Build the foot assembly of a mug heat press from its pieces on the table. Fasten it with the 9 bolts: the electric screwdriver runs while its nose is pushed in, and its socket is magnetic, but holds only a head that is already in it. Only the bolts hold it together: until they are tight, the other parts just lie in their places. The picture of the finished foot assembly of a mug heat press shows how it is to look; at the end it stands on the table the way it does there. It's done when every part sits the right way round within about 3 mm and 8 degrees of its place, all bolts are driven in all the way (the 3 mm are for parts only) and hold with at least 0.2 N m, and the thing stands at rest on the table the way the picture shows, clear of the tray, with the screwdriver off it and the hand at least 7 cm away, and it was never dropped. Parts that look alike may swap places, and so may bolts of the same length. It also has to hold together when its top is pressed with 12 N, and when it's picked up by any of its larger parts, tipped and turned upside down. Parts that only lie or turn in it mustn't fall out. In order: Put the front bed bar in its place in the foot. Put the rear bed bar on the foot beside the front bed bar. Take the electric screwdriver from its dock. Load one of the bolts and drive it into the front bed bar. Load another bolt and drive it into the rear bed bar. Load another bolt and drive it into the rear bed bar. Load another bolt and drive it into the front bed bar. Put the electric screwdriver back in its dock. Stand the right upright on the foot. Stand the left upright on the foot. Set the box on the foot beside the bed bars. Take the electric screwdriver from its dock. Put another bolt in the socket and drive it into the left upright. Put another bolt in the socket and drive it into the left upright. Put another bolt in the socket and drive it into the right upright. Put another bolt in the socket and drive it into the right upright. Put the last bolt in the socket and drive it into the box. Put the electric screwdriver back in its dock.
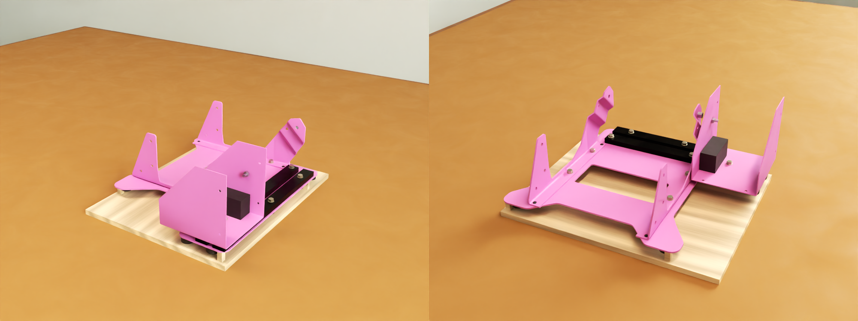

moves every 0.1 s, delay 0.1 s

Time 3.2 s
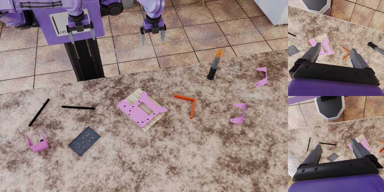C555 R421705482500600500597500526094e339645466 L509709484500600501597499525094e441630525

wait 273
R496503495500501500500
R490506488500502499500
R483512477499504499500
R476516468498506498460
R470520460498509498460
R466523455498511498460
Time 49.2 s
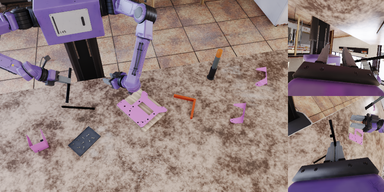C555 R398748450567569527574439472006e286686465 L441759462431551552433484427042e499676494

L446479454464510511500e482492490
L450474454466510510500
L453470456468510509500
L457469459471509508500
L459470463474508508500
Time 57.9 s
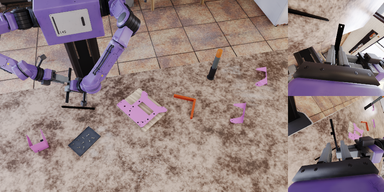C555 R394744448567569527574439472030e283686468 L396753440426560530433431473012e480678482

R493491496
hold
hold
hold
hold
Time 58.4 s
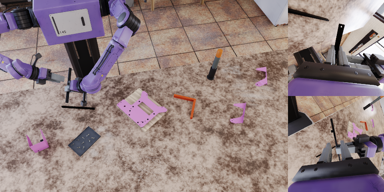C555 R391741446567569527574439472030e281686470 L396753440426560530433431473012e480678482

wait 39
R499498500 L502500499
R495490499 L510501494501499498500
R489480495500501501500 L520502488501498496500
R477474486500505507500 L533503481501496492500
R466473476500510513500 L544504476500494488500
R456478464500517521500 L554504471500492484500
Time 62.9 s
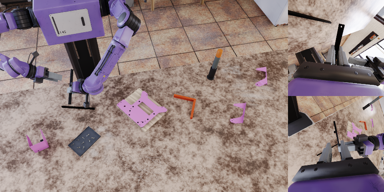C555 R386735444565571525575441471030e278685474 L402754436428563529430435470012e481678483

R450483456499522527500 L561504468500490480500
R446488451499525531500 L564505467500488478500
R444489450499527534500 L566506468500487476500
R444489451498527534500 L567509471499486475500
R445488453498527534500 L569512475499485474500
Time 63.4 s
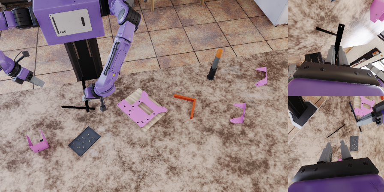C555 R369729429544589510580466450030e279680476 L424755425442579520421452461012e481673484

R449488456498524530500 L571515481498485474500
R454488459499520526500 L572517486498484475500
R461489464499515520500 L571519493497485476500
R468491470499511515500 L570521500497485476500e494486504
R479494481499507510500 L569525507497487478500
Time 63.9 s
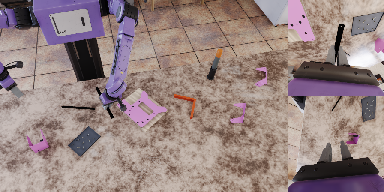C555 R348724411507600501567496426030e287668471 L454762417472596508420481443012e479668486

L567528511497488479500
L560531512497490483500
L551533512497492486500
L538535510497494489500
L526535507498496492500
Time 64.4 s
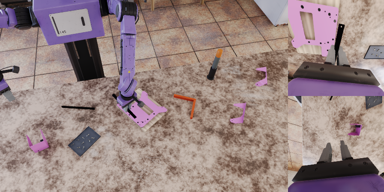C555 R344723407500600500564500423030e289666471 L478773420495600501427497432012e479667486

L514532504
L506527502
L502517501
L501509500
hold
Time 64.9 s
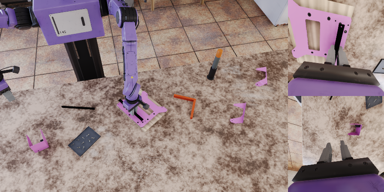C555 R344723407500600500564500423030e289666471 L483784422501600500429500430012e478673484

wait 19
L500500500
L501503500500499501500
L502505499
L502507499
L502507499
